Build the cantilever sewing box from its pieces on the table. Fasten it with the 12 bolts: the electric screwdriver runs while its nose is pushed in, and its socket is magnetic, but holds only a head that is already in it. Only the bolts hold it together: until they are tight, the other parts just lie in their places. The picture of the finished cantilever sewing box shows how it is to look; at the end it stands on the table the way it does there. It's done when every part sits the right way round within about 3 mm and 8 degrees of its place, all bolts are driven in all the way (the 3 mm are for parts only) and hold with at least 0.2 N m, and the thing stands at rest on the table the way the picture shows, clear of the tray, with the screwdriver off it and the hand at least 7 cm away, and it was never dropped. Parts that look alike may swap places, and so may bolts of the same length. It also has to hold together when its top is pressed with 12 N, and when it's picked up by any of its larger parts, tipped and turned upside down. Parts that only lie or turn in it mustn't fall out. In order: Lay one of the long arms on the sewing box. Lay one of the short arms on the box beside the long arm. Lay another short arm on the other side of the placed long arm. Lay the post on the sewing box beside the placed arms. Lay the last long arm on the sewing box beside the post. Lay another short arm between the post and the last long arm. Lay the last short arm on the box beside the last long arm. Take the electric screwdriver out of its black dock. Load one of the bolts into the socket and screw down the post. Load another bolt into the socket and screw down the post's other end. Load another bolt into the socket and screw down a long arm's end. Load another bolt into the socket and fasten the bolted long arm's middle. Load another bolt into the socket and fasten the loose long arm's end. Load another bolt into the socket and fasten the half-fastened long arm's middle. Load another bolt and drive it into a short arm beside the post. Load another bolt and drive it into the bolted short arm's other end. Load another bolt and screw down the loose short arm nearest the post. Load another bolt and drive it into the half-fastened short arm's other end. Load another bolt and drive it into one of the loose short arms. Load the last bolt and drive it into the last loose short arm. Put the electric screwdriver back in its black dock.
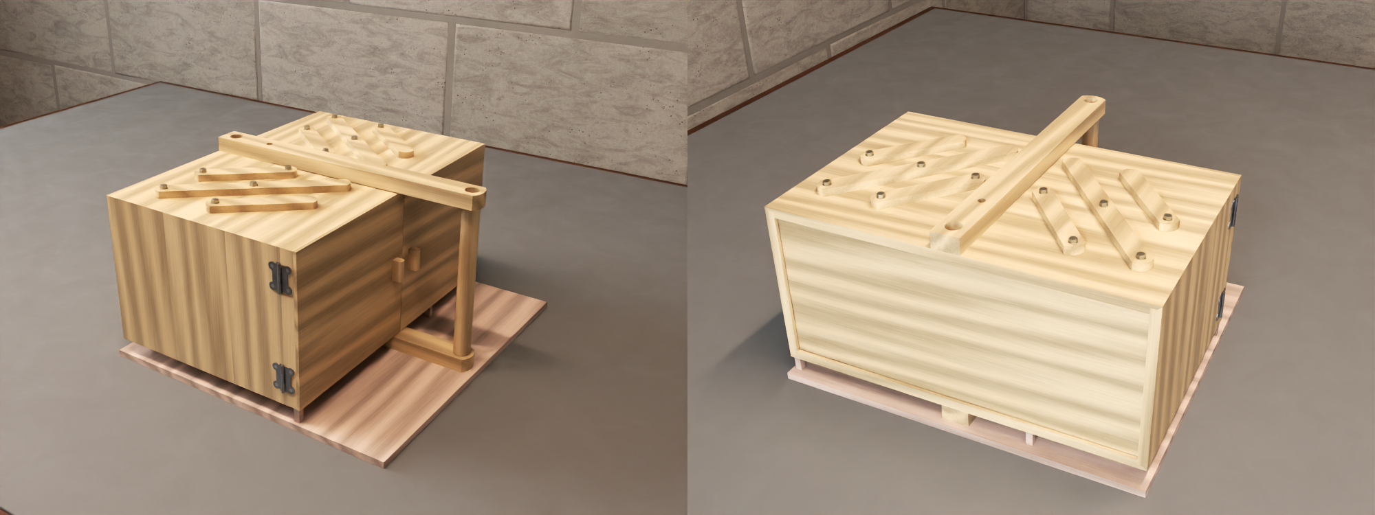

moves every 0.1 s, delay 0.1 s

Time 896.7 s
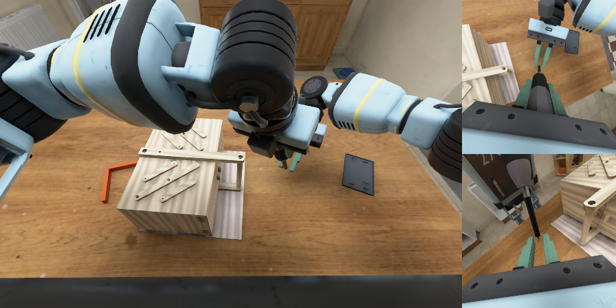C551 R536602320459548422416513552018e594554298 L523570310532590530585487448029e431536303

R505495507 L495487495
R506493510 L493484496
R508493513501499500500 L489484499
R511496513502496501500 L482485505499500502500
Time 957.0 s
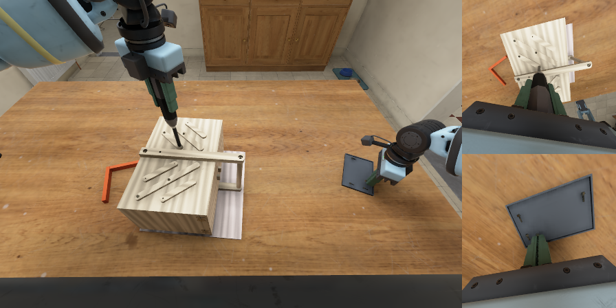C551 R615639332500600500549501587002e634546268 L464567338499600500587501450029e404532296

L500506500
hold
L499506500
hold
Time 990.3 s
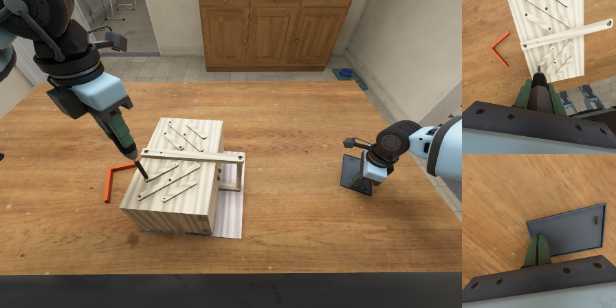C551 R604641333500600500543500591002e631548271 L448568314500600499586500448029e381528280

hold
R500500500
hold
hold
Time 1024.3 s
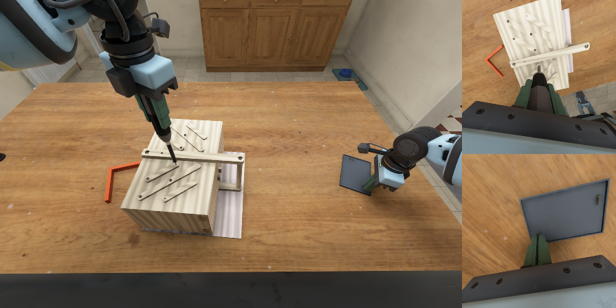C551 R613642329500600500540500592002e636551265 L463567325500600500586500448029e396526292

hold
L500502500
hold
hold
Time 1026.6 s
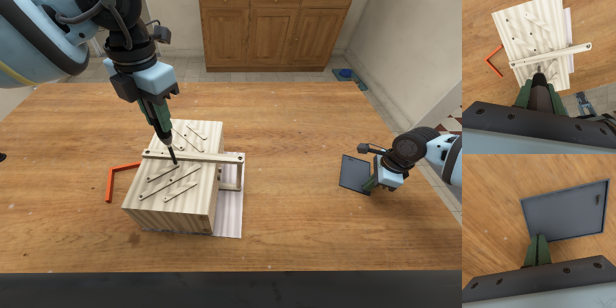C551 R613642329500600500539500592002e635551265 L463570326500600500586500448029e397535294

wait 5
L500503500
L500505500
L500505500
L500505500
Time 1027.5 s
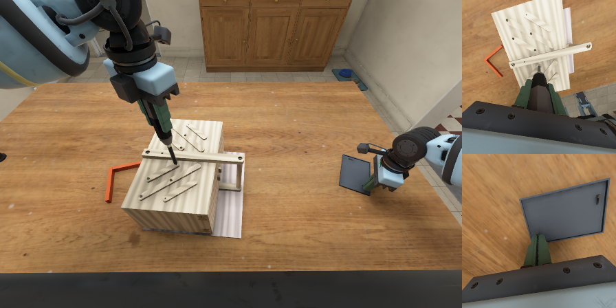C551 R613642329500600500540500592002e635551265 L463570326500600500586500448029e397535294

hold
L500505500
L500505500
L500506500
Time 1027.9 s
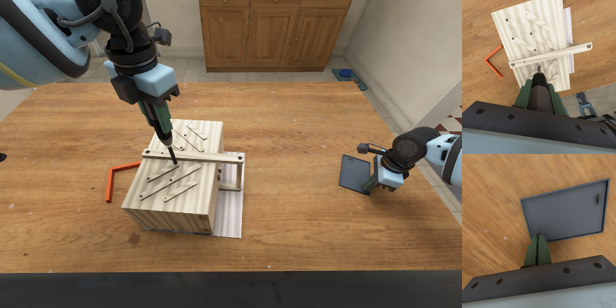C551 R613642329500600500540500592002e635551265 L463571326500600500586500448029e397536294

hold
hold
hold
L500506501
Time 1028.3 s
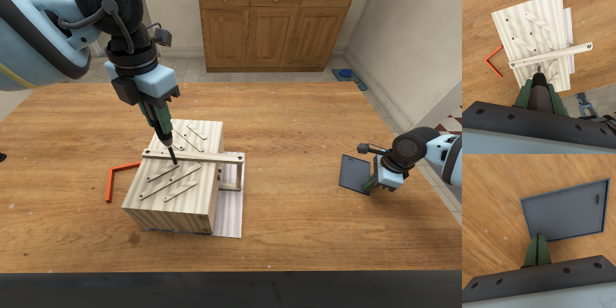C551 R613642329499600500540500592002e635551265 L463571326499600500586501448029e397536294

R500500501
hold
hold
L500506500
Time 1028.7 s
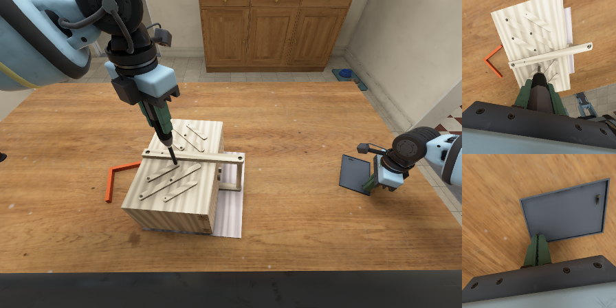C551 R613642330500600500540500592002e635551265 L463571326500600500586500449029e397536294

hold
hold
L500506500
hold
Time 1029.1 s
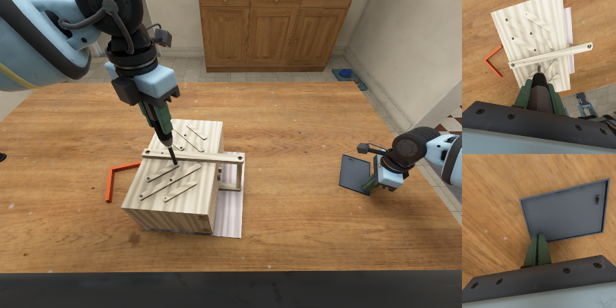C551 R613642330500600500540500592002e635551265 L463571326500600500586500448029e397536294

hold
hold
hold
L500506500
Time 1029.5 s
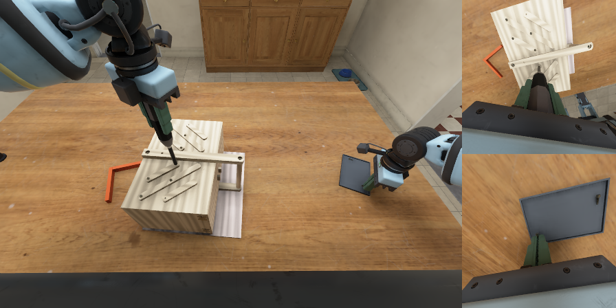C551 R613642330499600500540500592002e635551265 L463571326500600500586500448029e397536294

hold
hold
hold
L500506500
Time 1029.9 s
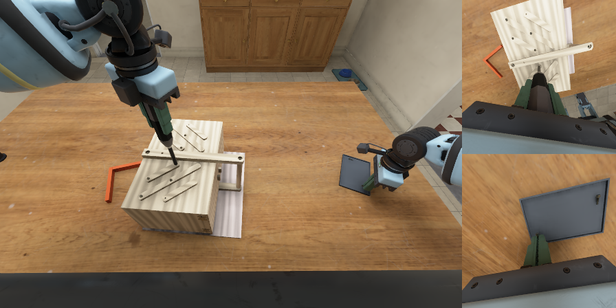C551 R613642330500600500540500592002e635551265 L463571326500600500586500448029e397536294

hold
hold
L500506500
hold
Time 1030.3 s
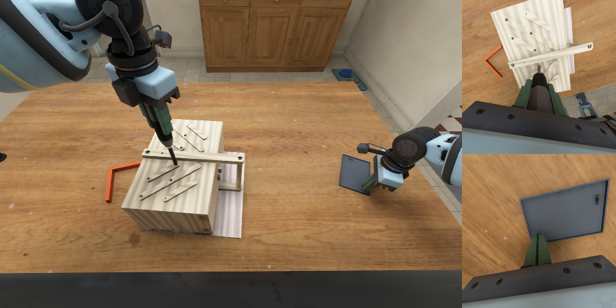C551 R613642330500600500540500592002e635551265 L463572326500600500586500448029e397536294

hold
L500506501
hold
L500506500
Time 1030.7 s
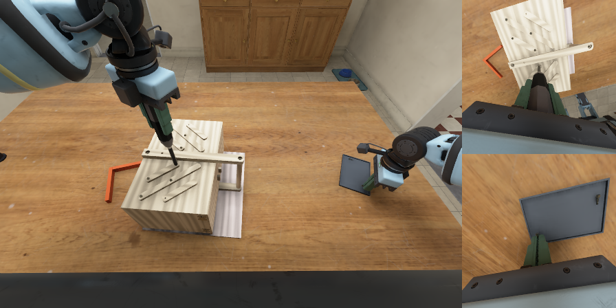C551 R613642330500600500540500592002e635551265 L463572326500600500586500448029e397536294

hold
L500507500
hold
hold
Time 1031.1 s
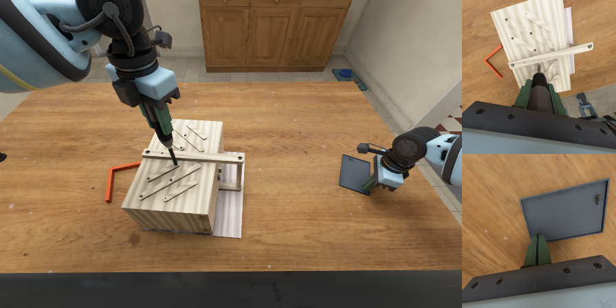C551 R613642330500600500540500592002e635551265 L463572326500600500586500449029e397536294

hold
hold
Le508537506
hold
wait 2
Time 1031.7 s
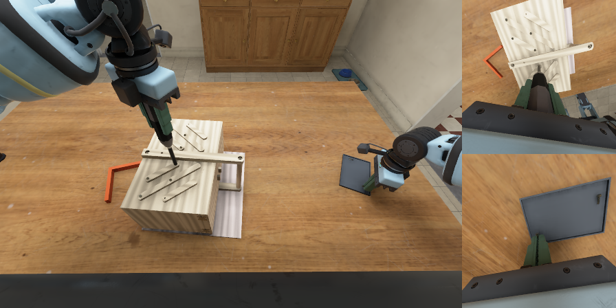C551 R613642329500600500540500592002e636551265 L463571325499600500586501448029e399544295

hold
hold
hold
hold
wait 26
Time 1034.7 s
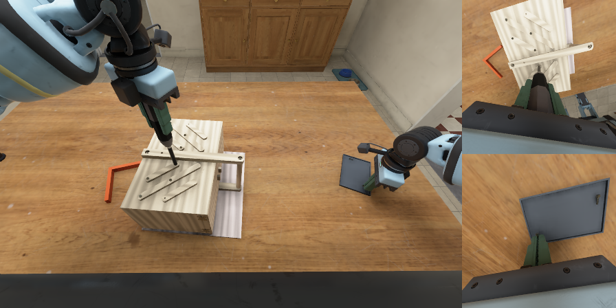C551 R613642329500600500540500592002e636551265 L463571325500600500586500448029e399544295

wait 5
R500498500 L500505501
R499494500 L500501501e499496499
R496487500500499501500 L500493500e498487499
R490481500501499503500 L499483500e498478498
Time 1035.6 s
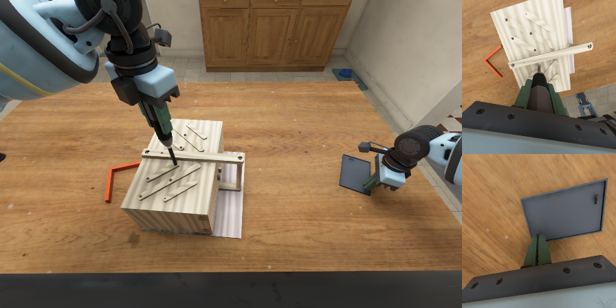C551 R613640329499600500539500592002e636550264 L463570325500600500586500448029e399543295

R481477498502499507500 L503477500500500499500e500475499
R471472498503498511500 L510473500500500496500e503473499
R464475496503497513500 L521480500498500493500e507478501
R460472498504496514500 L532483502498500489500e510478502
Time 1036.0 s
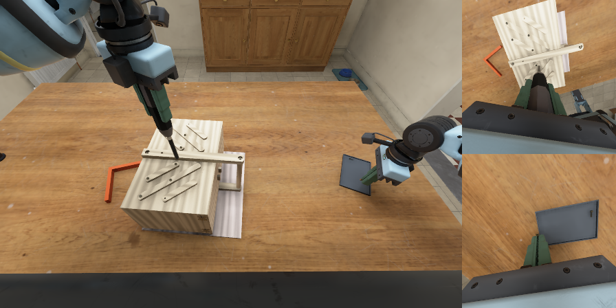C551 R603630329488599504537501593002e638548261 L466562325504600499586496448029e399534295

R458475496504496515500 L540491504497500486500e513489505
R457473496504497515500 L546490505497500483500
R457473496504497515500 L549491504497500482500
R458472497504496515500e501495498 L551491504497500482500
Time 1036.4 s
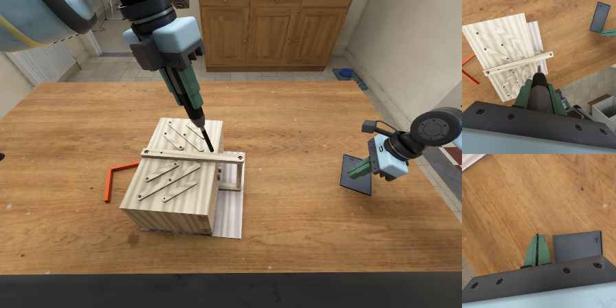C551 R585617326467594508532503595002e640545257 L484556327525597495583476449029e405528296

R459474497504496515500 L550491503496500483500
R459473497504496516500 L550491503496500483500
R459474496504496516500 L547493502497500484500
R460473495504497515500 L541497501498500486500
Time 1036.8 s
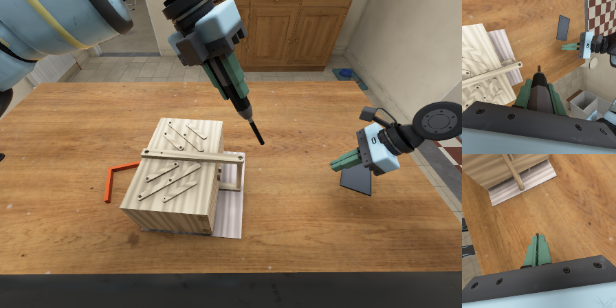C551 R567605325446583511525503597002e640544257 L505553328548587490574454451029e415532300

R461474494504497514500 L532503500499500490500
R463475494504497514500 L523509498499500494500
R470480495503497512500 L515511498
R479486497502498508500e498498504 L509509498
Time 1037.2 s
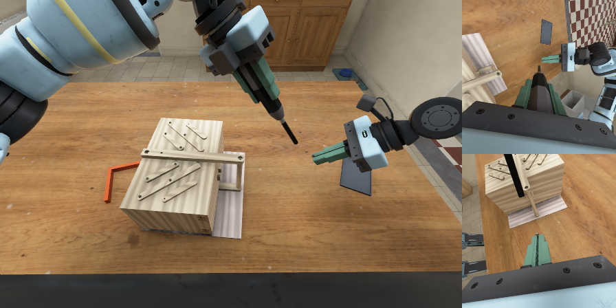C551 R551594323430570513520502598002e640545258 L518556328558580488567444452029e421537303

R487491499502499505500 L504505499500500499500
R494496500
hold
hold
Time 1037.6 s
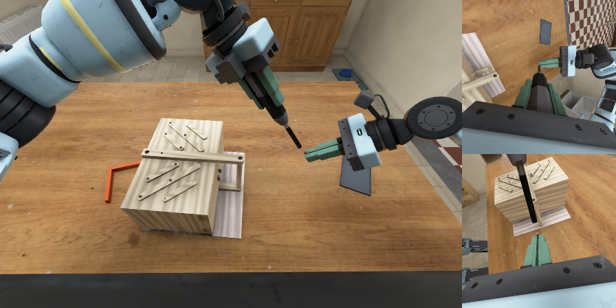C551 R546592323425565513519502598002e639545259 L520558328559580488567444452029e423539303

L500499499
hold
L500499500
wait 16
L502501499
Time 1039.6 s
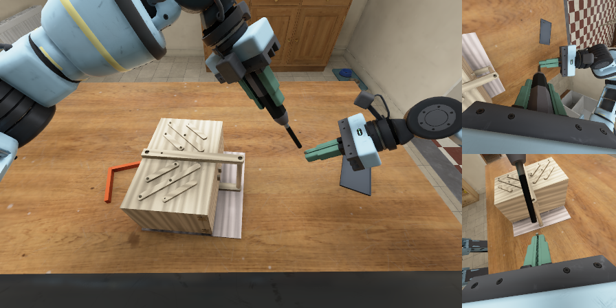C551 R546592323425565513519501598002e639545259 L520558328559580488567444452029e423539303

L505504498
L507505498
L506505499
L504503499
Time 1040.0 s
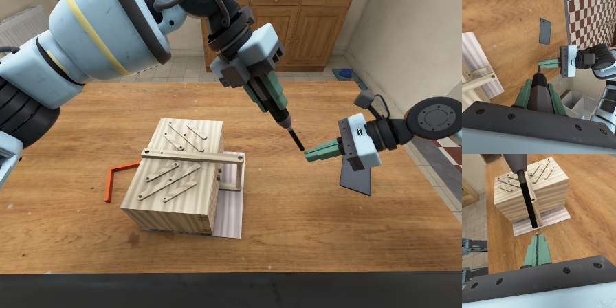C551 R546592323425565513519501598002e639545259 L522560327559580488567444452029e424540303

L502502499
hold
L500500500
hold
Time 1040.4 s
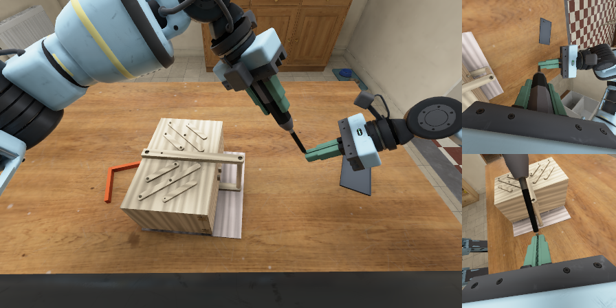C551 R546592323425565513519501598002e639545259 L523561327559580488567444452029e424541303

hold
L500499500
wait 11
L501501500
L503503499
L504504499
L504504499
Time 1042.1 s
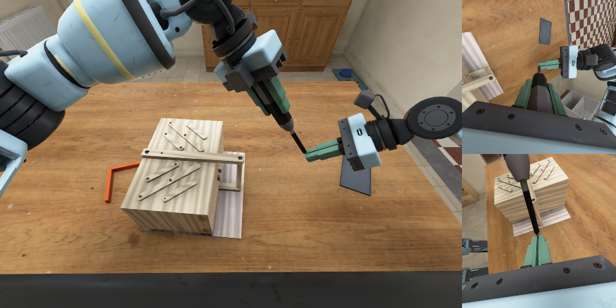C551 R546592323425565513519501598002e639545259 L524562327559580488567444452029e425541303

L504505499
hold
R498497500 L502503499
L503503499
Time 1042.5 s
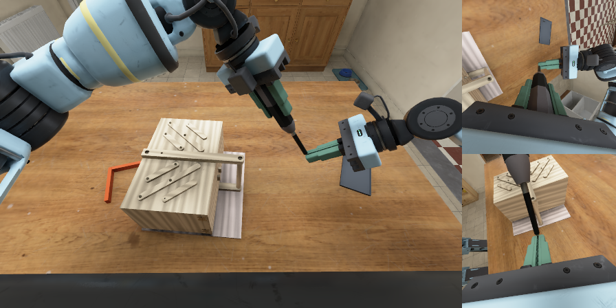C551 R547592323426566513519502598002e639545259 L525563327559580488567444452029e426542304

L503504499
hold
hold
L503504499
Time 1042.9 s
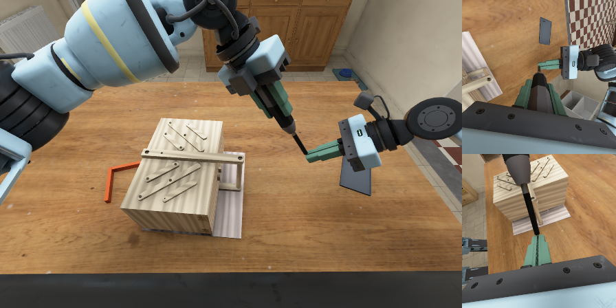C551 R547592323426566513519502598001e639545259 L525563327559580488567444452029e426542304

hold
hold
L502503499
L503504498
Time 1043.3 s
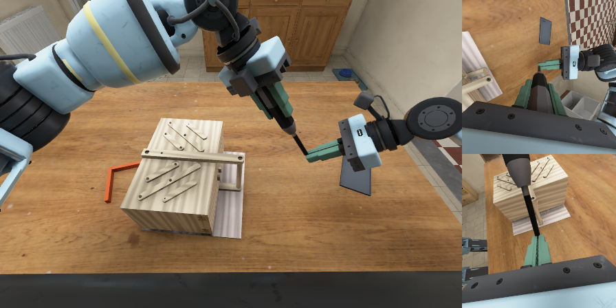C551 R547592323426566513519502598001e639545259 L525564327559580488567443452029e426542304

hold
hold
L503503499
hold
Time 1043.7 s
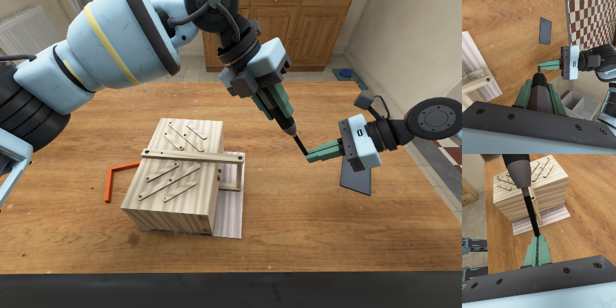C551 R547592323426566513519502598002e639545259 L525564326559580488567444452029e426542304

L501501499
L499499500
hold
hold
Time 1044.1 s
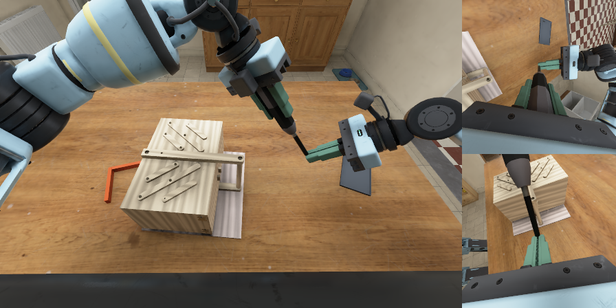C551 R547592323426566513519502598002e639545259 L525563327559580488567443452029e426542304

L501501499
hold
Le503507500
hold
hold
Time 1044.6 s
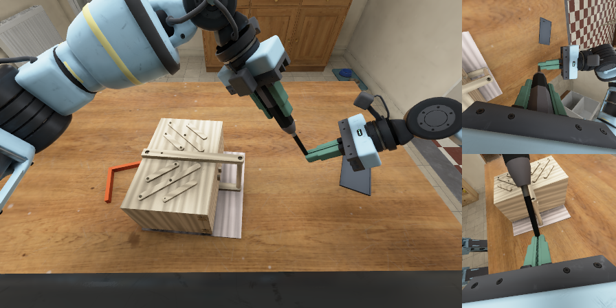C551 R547592323426566513519502598002e639545259 L525563327559580488567443452029e426543304

hold
hold
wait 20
R498498500500500501516
hold
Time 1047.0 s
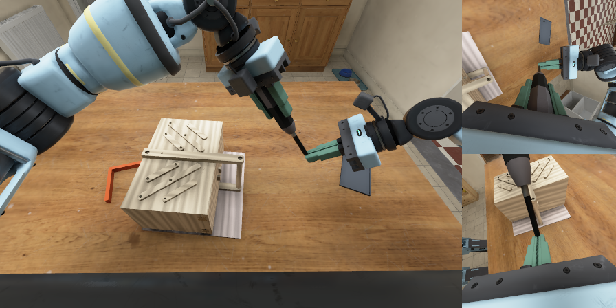C551 R547592323426566513519502598002e639545259 L525564327559580488567443452029e426544304

R499499500
hold
hold
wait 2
R501499500 L498497500
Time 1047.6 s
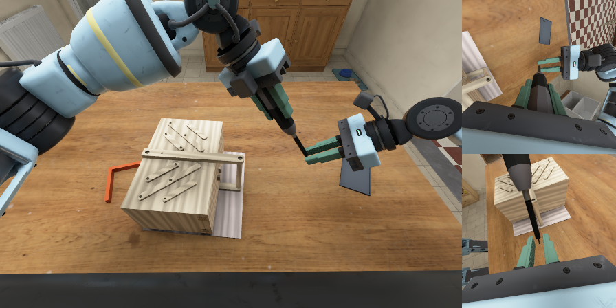C551 R546592323425565513519502598018e639545259 L525564327559580488567444452029e426544304

R502498499 L496494501
R504496499 L493490502
R507494498 L490487502
R511492499500500499500 L488485502
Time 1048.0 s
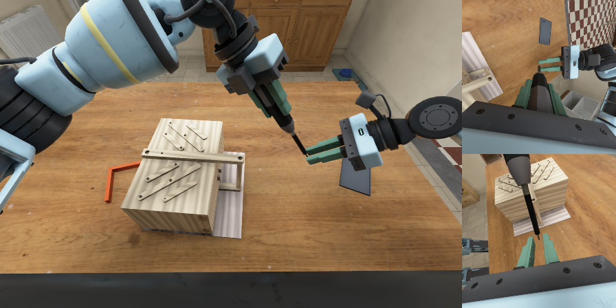C551 R547591323425565513519502598018e640545258 L524562327559580488567444452029e426543304

R515493500500500498503 L485486504500500502500
R521499505499501496500 L479489510501500505500
R526509510497501493493 L473492517502500508500
R532519516496502489500 L466496523503500511500
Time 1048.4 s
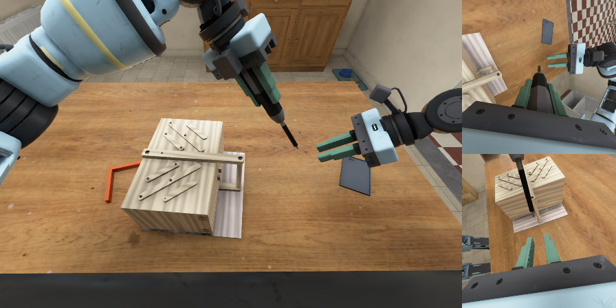C551 R552589323427567514519501598021e641544255 L518557329557581488568445452029e423539303

R536526520496503487495 L460499526503500513500
R539529522496504485500 L458500528503500514500
R539530522496504485500 L458500530503500515500
R539528522496503485500e492499516 L458499530504500515500
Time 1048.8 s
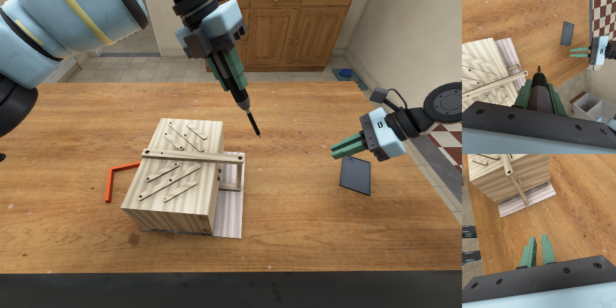C551 R569599331441580512524503597012e640545258 L500556340540591492577462449029e421533302

R539528522496503485497 L457498530504500515500
R539528523496504485500 L456497530504499515500
R539530523496504485500 L457498529503499515500
R539529523496503485500 L461500527503500514500
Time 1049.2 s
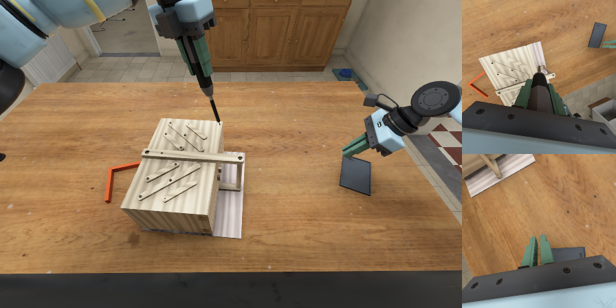C551 R586611341460591509530504595007e636545266 L482555353519598496584482449029e423526302

R539528523496503485500e482503525 L468504522503500512500
R539527523496504484500 L478510515502500508500
R538525522497504485500 L487514509501500505500
R535526519497503486500 L495514504
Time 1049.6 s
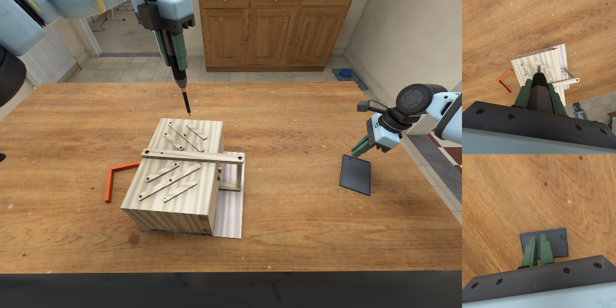C551 R603623351482598504535503594007e628547276 L468557362502600500586498449029e425524301

R530526516497502488500 L499509501
R519525511498502492500
R510523507499501495500 L500500500
R504517504
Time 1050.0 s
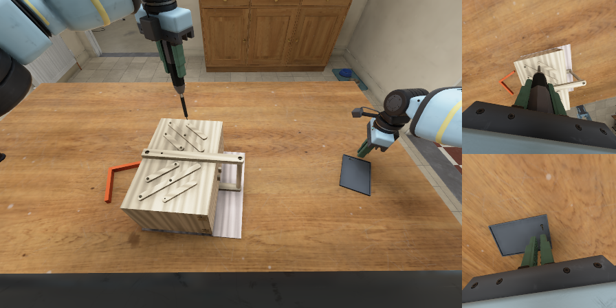C551 R615634357498600500539501592007e618553285 L466562363500600500586500448029e425526302

R501511502
R500506500
hold
hold
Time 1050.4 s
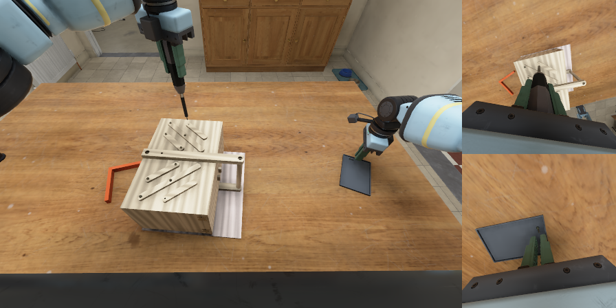C551 R616640358500600499539501592007e615557287 L466562363500600500586500448029e425526302

hold
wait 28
R499503500500501500500 L500504501
R498506500501503500500 L500510502
R498508501501503500500 L500511502
